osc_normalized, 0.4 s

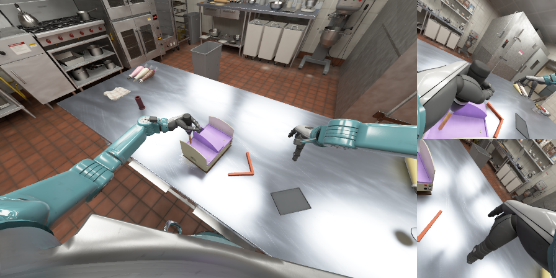R 518 -259 210, 0 0 -100, 100 0 0, 71, tips 15 -12 123, 15 106 124, 7 43 74. L 523 139 226, -27 -94 -21, -96 29 -6, 0, tips 15 -44 122, 21 -47 124, 5 -39 121. Base. Head 11 51. Camera 119 15 674, 62 12 -78, 20 -98 0

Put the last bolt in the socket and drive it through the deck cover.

[0.000, 0.000, 0.000, 0.000, 0.000, 0.000, -0.49, 0.000, 0.000, 0.000, 0.000, 0.000, 0.000, 0.000, 0.000, 0.000, 0.000, -0.002, -0.018, 0.000, 0.000, 0.000, 1.00, 0.000, 0.000, 0.000, 0.000, 0.000, 0.000, 0.000, 0.000, 0.000, 0.000, 0.000, 0.000, 0.000, 0.000]
